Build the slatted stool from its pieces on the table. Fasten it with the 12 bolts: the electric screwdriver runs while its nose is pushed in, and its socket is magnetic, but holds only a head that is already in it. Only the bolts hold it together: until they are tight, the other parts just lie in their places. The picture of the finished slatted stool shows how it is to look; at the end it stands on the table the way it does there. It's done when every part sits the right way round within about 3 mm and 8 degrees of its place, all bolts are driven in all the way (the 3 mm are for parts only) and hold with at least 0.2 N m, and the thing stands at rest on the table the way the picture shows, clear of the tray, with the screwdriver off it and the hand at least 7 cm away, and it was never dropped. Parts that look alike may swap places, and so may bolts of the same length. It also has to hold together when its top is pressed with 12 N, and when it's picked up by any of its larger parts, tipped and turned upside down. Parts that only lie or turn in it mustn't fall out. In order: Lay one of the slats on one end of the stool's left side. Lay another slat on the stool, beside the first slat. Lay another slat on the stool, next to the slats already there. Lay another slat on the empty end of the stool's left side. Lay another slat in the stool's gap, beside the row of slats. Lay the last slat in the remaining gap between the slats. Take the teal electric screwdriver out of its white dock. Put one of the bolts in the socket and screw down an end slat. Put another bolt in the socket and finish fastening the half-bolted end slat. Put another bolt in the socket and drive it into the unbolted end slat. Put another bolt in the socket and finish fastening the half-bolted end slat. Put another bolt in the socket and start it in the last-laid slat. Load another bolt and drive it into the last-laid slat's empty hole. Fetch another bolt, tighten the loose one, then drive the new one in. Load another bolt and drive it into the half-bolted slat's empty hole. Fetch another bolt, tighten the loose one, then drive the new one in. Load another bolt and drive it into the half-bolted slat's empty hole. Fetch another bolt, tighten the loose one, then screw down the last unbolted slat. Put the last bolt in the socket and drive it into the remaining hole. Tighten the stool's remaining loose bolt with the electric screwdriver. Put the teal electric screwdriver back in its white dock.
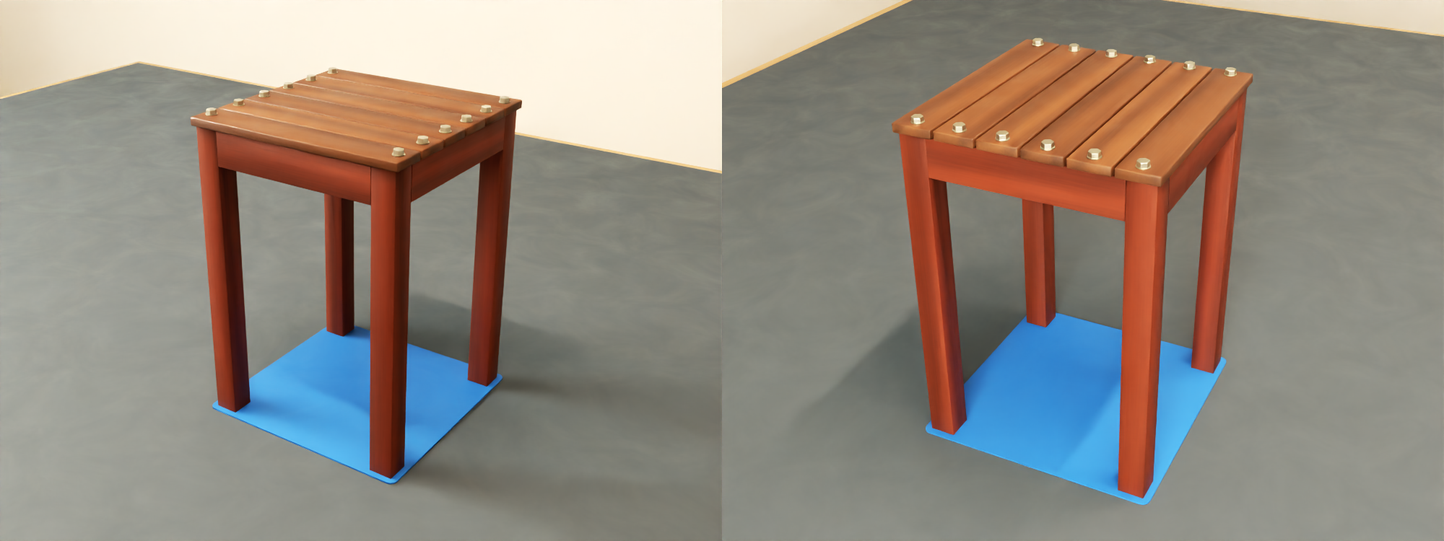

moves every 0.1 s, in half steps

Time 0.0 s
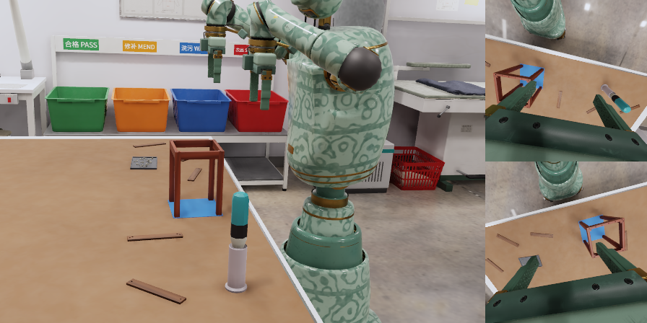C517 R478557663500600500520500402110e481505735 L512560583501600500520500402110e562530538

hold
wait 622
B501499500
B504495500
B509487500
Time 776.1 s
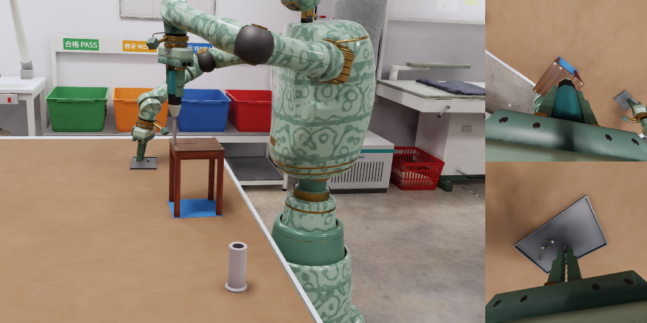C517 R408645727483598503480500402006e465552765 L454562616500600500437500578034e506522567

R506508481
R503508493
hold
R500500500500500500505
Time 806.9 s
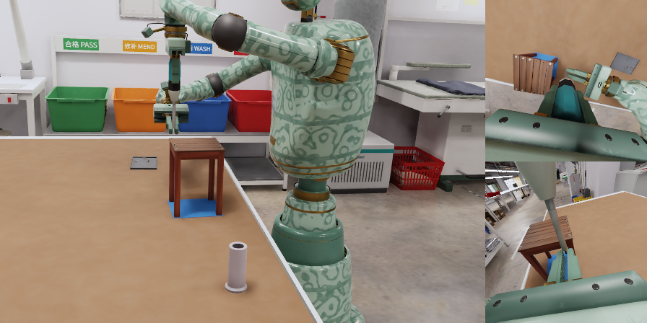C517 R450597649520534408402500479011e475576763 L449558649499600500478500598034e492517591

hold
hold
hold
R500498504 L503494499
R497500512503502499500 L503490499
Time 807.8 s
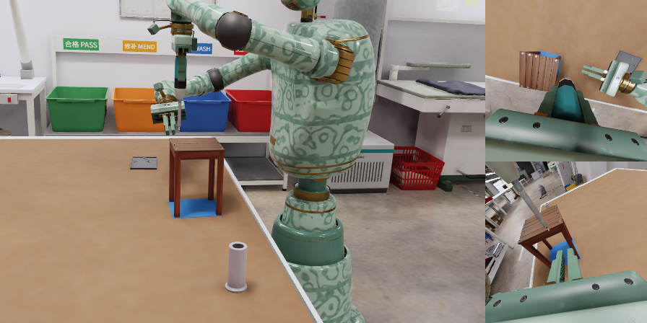C517 R445601661518545412403521491007e475572769 L456555644499600500478500598034e494516586

R462542590545532444500 L571492451
R460544594546536442500 L575496446499500497500e538512436
R461546596547540444500 L576496449
R463546597549544450500 L577496451
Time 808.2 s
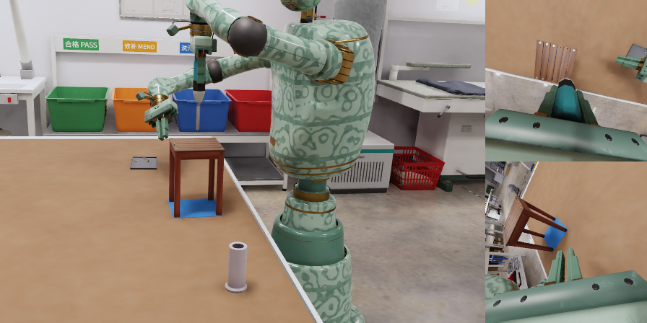C517 R436611681518565426422555529007e474564775 L471555634499600500478500598034e502518572

R463546597550546452500 L576494453
R464548595548550456500 L571494455
R461546596547554460500 L556496464
R459544596548556462500 L542498475
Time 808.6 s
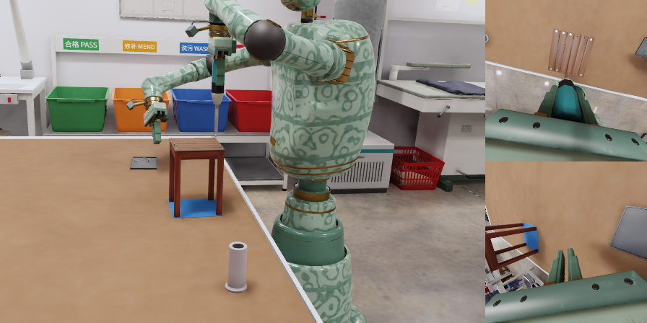C517 R428621701517581444460558571007e473558777 L484554625499600500478500598034e512519562

R457544595548560467500 L525498487
R457546595548562471500
R459544596546564475500e485484484
R460544598547566479500
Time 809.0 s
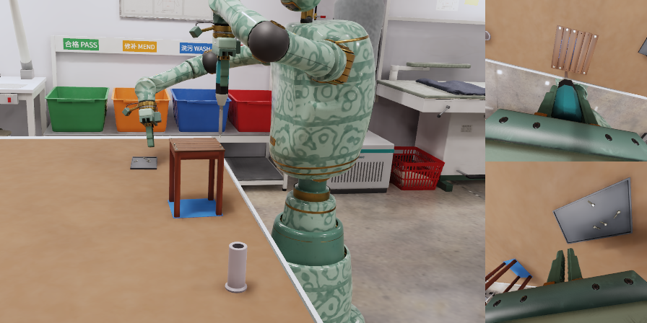C517 R420630722515593466510533594007e471555775 L486555624500600500478500598034e514520560

R460540594547564484500
R462540588543562487500
R469534574536552492500
R479524552527538494500
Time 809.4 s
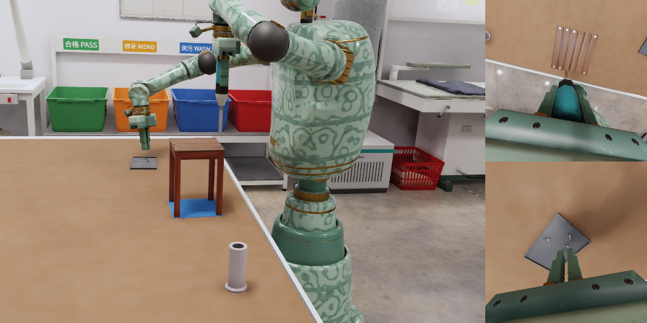C517 R412638739514598487550505587007e468555770 L486555624500600500478500598034e514520560

R488514527516520498500
R496506509
R501500503502500501500
R502498501500500500500
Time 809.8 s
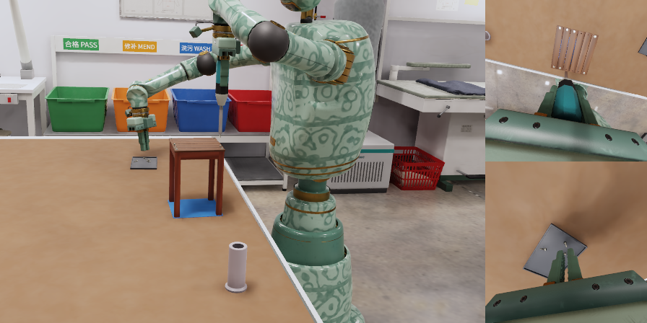C517 R411639741514599490555500584007e467555767 L486555624500600500478500598034e514520560

hold
hold
hold
hold
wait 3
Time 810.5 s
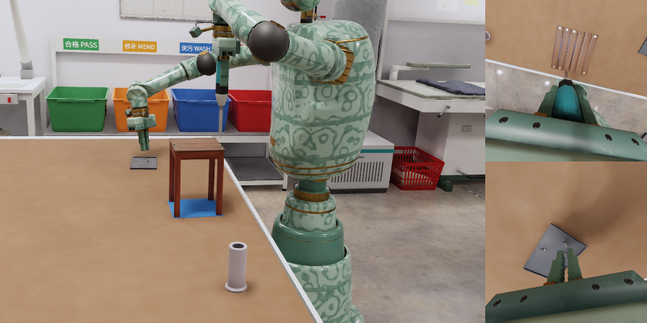C517 R411639741514599490555500584007e467555767 L486555624500600500478500598034e514520560

hold
hold
hold
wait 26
L503498499
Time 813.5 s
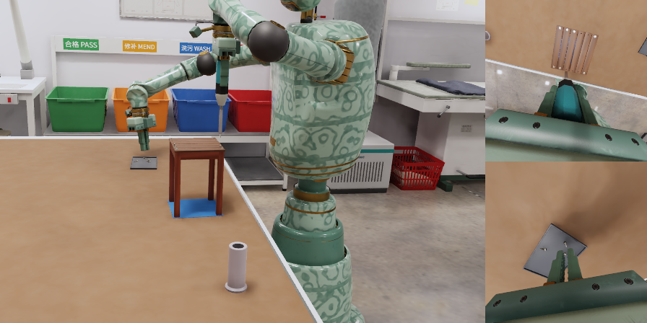C517 R411639741514599490555500584007e467555767 L486555624500600500478500598034e514520560

L501504498
L499512497
L498516499
L498516499
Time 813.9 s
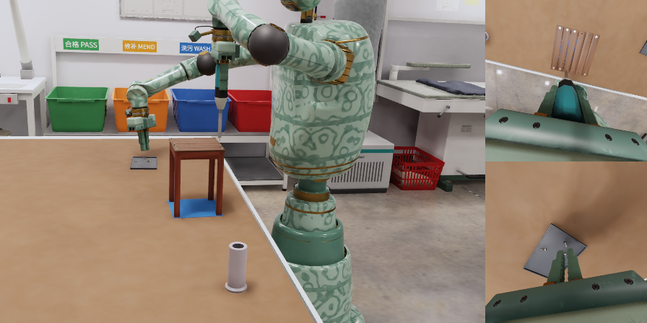C517 R411639741514599490555500584007e467555767 L485558624500600500478500598034e514521560

L501508498
hold
hold
L502498501
hold
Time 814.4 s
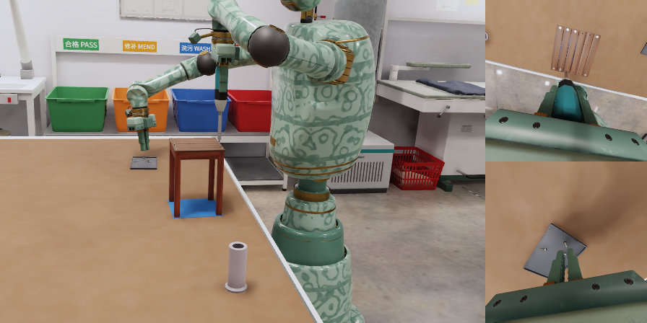C517 R411639741514599490555500584007e467555767 L485559623500600500478500598034e514522559

hold
L502496501
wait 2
L501500503
L499502502
hold
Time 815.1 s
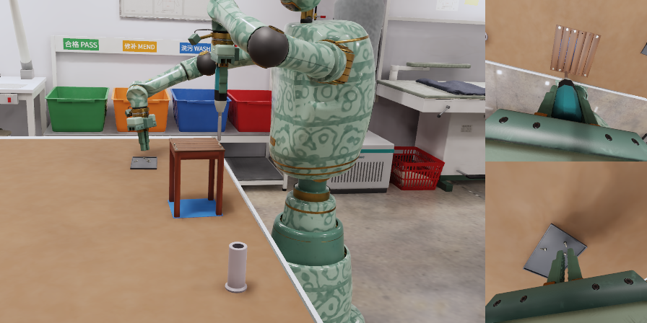C517 R411639741514599490555500584007e467555767 L485559624500600500478500598034e514523559

hold
L503496499
hold
L502498501
hold
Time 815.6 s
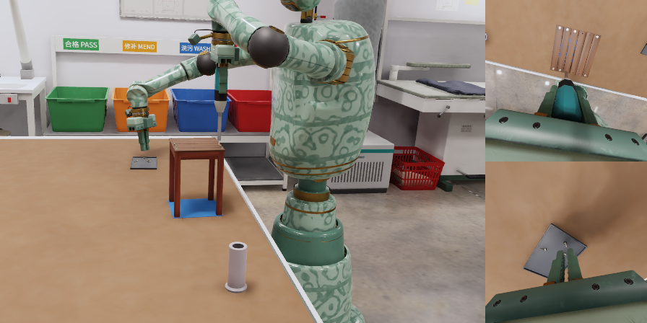C517 R411639741514599490555500584007e467555767 L485560624500600500478500598034e514523559

hold
L502498501
L503500499
hold
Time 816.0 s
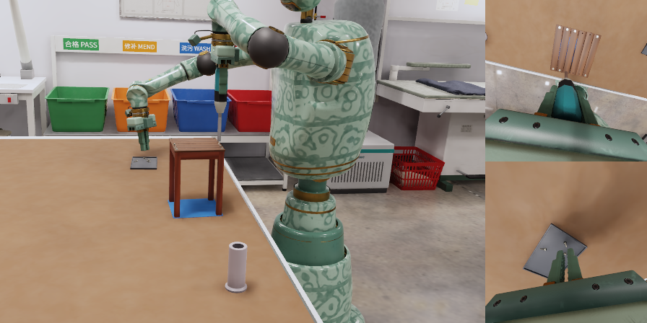C517 R411639741514599490555500584007e467555767 L485560624500600500478500598034e514523559

hold
L500496500
hold
hold
hold
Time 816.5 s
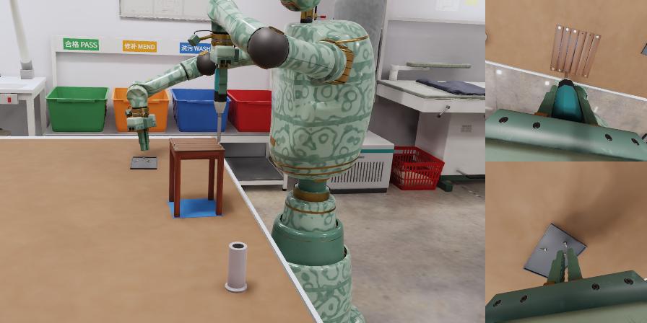C517 R411639741514599490555500584007e467555767 L485560624500600500478500598034e514523559

hold
hold
hold
hold
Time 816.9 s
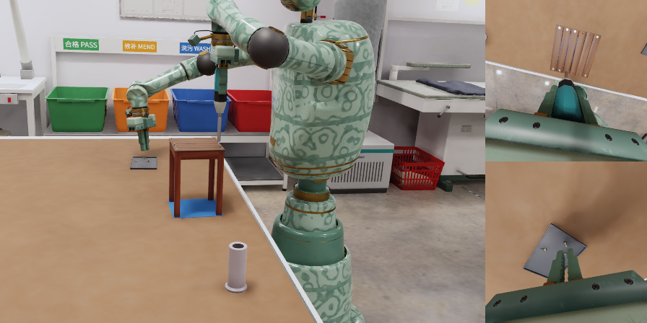C517 R411639741514599490555500584007e467555767 L485560624500600500478500598034e514523559

hold
L503498499
L503500499
L503502497
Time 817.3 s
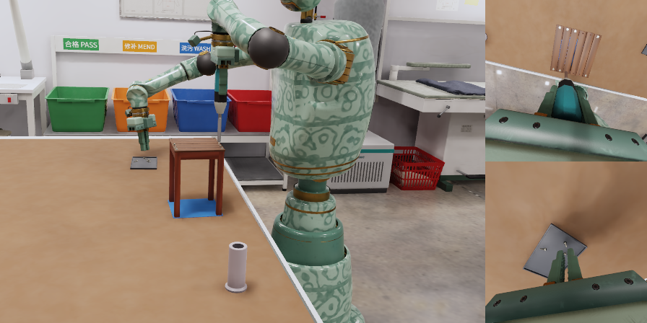C517 R411639741514599490555500584007e467555767 L485561623500600500478500598034e514523559

hold
L503500499
L502500501
L502500501498500499500
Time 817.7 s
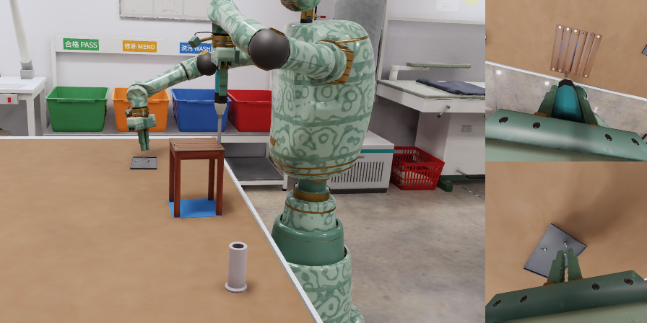C517 R411639741514599490555500584007e467555767 L485561623500600500478500598034e514524559

hold
hold
hold
hold
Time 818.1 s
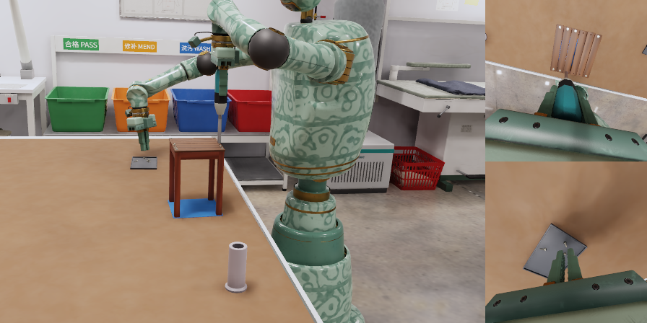C517 R411639741514599490555500584007e467555767 L485561623500600500478500598034e514524559

hold
hold
hold
hold
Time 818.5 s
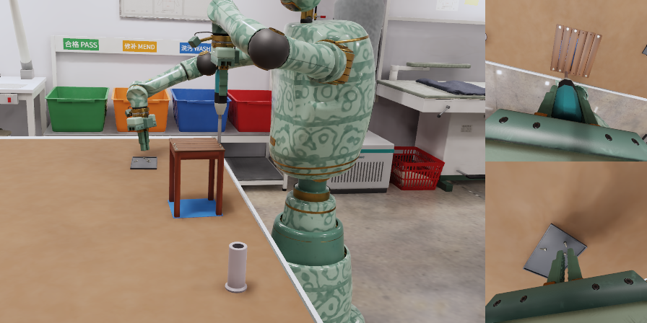C517 R411639741514599490555500584007e467555767 L485561623500600500478500598034e514524559

L501498503
L499498506
L499498502
L500498496
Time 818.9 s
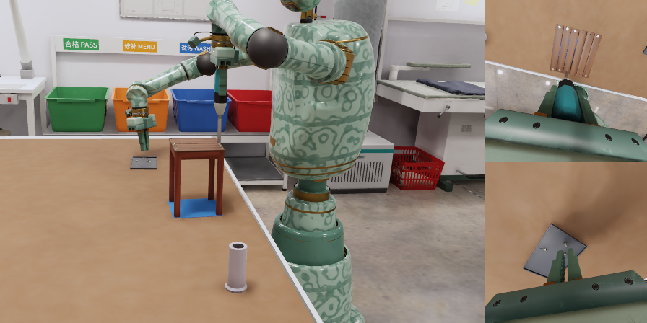C517 R411639741514599490555500584007e467555767 L485561624500600499478501598034e514523559

L503500497
L505500502
L501500503
L496500500
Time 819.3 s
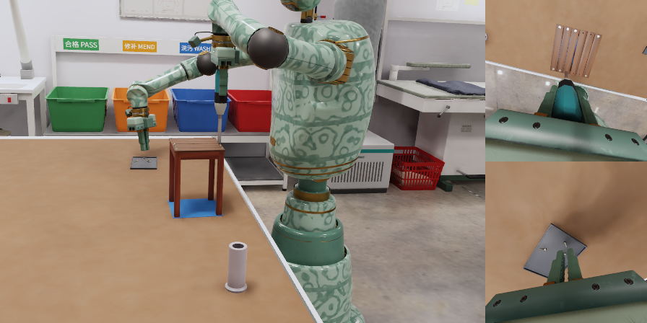C517 R411639741514599490555500584007e467555767 L485561624500600499478501598034e514523559

R500500500 L499500497
L503500497
hold
L502500501
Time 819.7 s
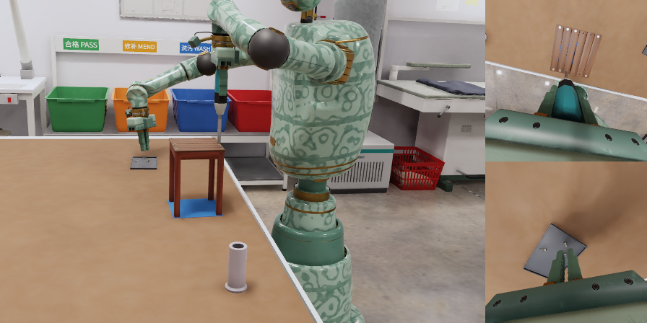C517 R411639741514599490555500584007e467555767 L485561623500600500478500598034e514524559

hold
hold
hold
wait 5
L499500502
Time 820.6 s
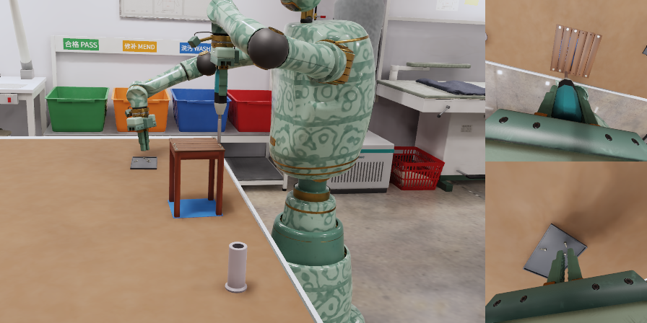C517 R411639741514599490555500584007e467555767 L485561623500600499478501598034e514523559

hold
L499498502
L501498498
L503498497
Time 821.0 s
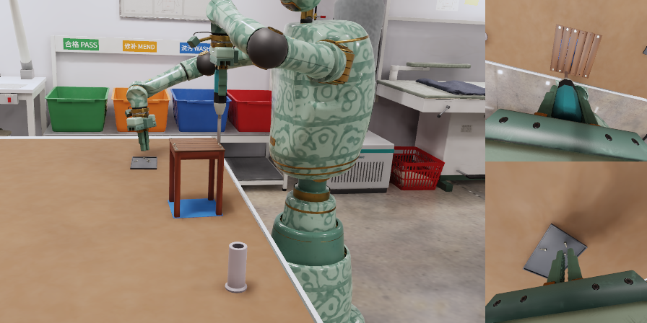C517 R411639741514599490555500584007e467555767 L485561624500600499478501598034e514523559

L504498502
L502498505
L499498502
L499498497
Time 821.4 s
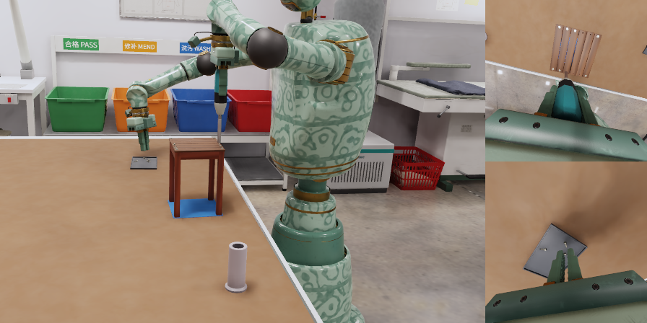C517 R411639741514599490555500584007e467555767 L485561624500600499478501598034e514523559

L503498497
L507498499
L504498500
L500498500
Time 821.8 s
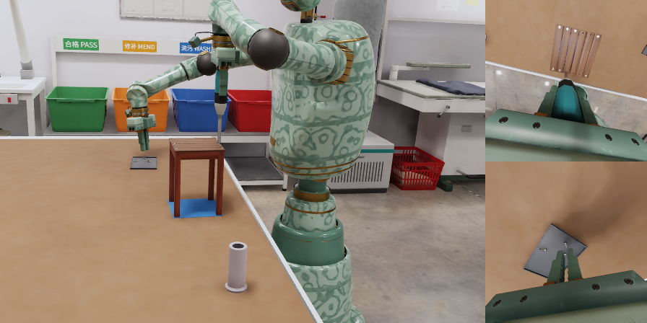C517 R411639741514599490555500584007e467555767 L485561624500600500478500598034e514524559

hold
hold
hold
hold
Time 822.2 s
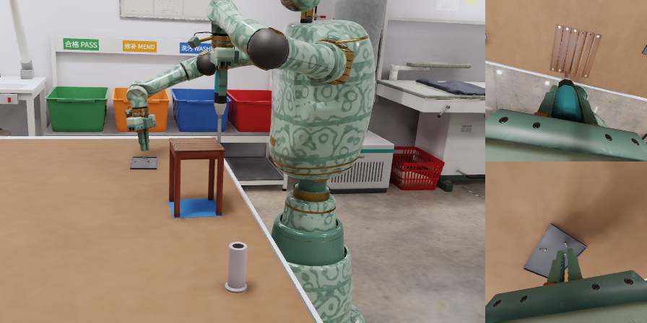C517 R411639741514599490555500584007e467555767 L485561624500600500478500598034e514524559

hold
hold
hold
hold
hold
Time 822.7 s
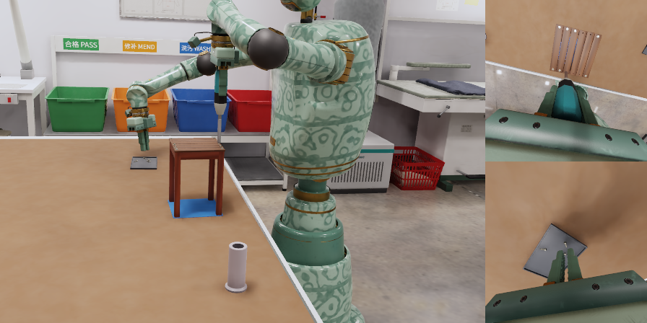C517 R411639741514599490555500584007e467555767 L485561624500600500478500598034e514524559

hold
hold
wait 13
R503502499 L503502499
R503504497 L502506501
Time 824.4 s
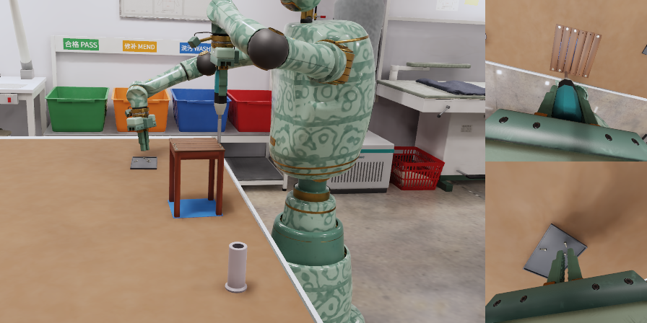C517 R411639741514599490555500584007e467556767 L485561624500600500478500598034e514524559

R503508497 L502508501
R503508497 L502508501
R503510497
R503508497 L503506499
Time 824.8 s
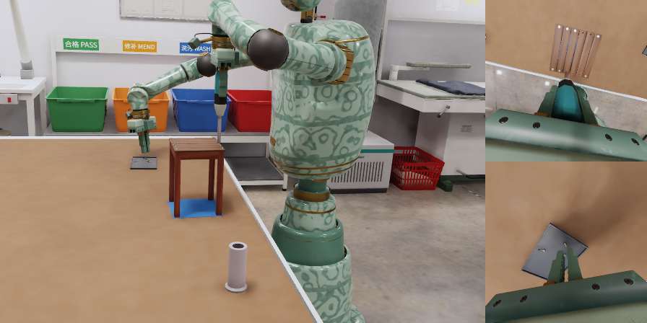C517 R412641741514599490555500584007e467557767 L485562624500600500478500598034e514524559

R503510499
R503510499 L501506498
R503510497
R503508497 L502508501
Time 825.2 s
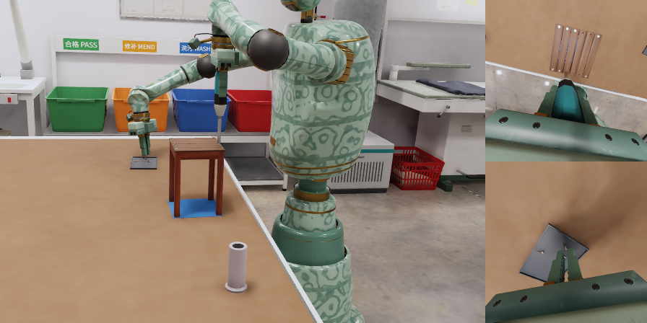C517 R413643740514599490555500584007e467558766 L485562624500600500478500598034e514524559

R503508497
R503510499
R503510499 L501506498
R503510499
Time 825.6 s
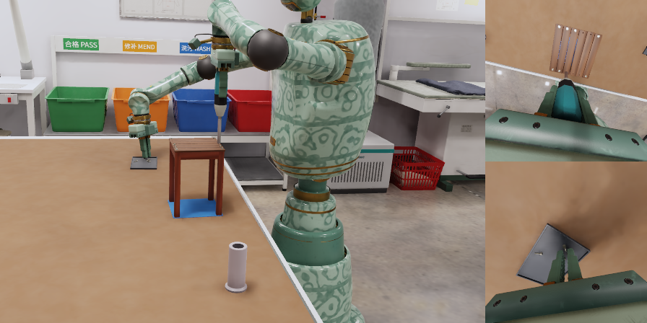C517 R413646740514599490555500584007e467559765 L485562624500600499478500598034e514524559

R501508498
R500508500
R500506500
hold
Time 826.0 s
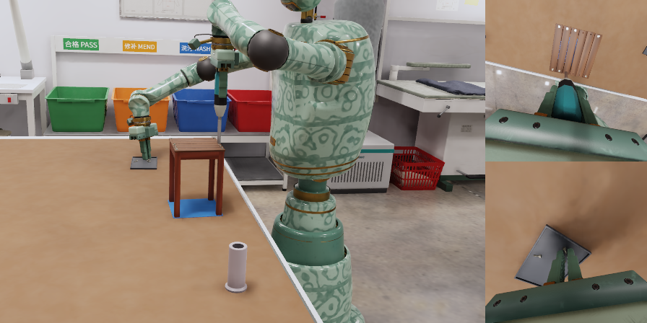C517 R413647740514599490555500583007e467560764 L485563624500600500478500598034e514524559

L500508500
R501502498501500498493
hold
R501502498500500500500
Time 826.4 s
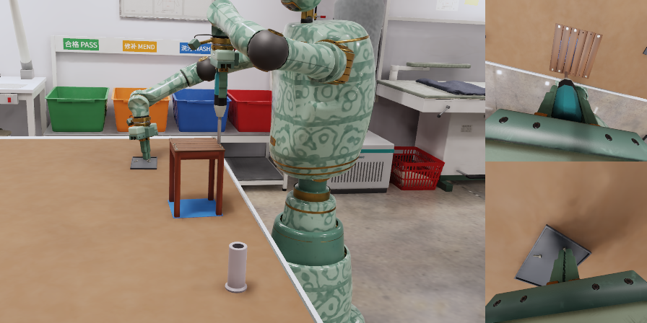C517 R413647740515598491555500583001e467560764 L485563624500600500478500597034e514525559

hold
hold
L501506498
hold
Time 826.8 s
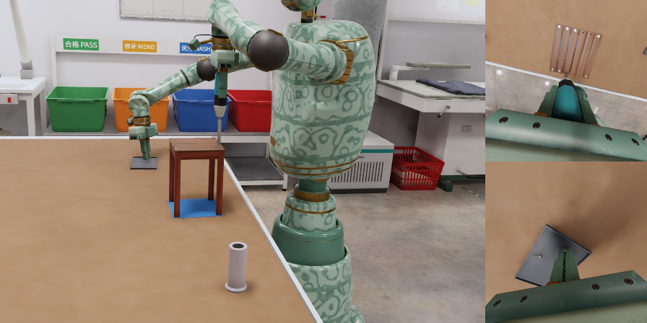C517 R413647740514599491555500583002e467560764 L485563624500600500478500597034e514525559

hold
L502506501
hold
L501506498
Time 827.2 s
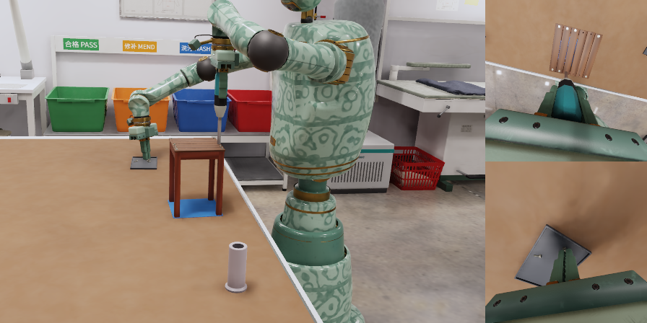C517 R413647740514599491555500583002e467560764 L485563624500600500478500597034e514525559

L501506498
hold
L500506500498500499500
hold
